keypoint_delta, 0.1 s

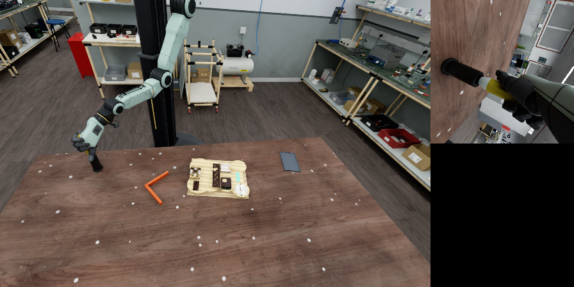R -591 671 631, -88 38 -29, 35 9 -93, 0, tips 81 114 95, 28 41 84, 7 38 70, -16 38 59. Base. Camera 1592, 6 68 73, 100 -9 0

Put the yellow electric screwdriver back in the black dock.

R500509501501501499501501499t498500501i500500498m500504498r501504500 B500500500
